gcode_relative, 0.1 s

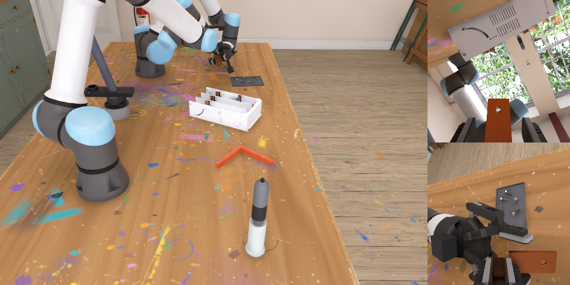R 380 240 944, 45 46 -77, 12 -88 -46, 12. L 403 245 897, -18 -98 10, 88 -11 45, 50. Camera 396 -1186 1437, -1 83 -56, 100 1 0

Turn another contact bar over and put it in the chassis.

T1 G91 G1 X0.0 Y0.0 Z0.0 A0.0 B0.0 C0.0 S0.0
T2 G91 G1 X1.6 Y10.7 Z-1.0 A0.0 B-0.5 C0.1 S49.8
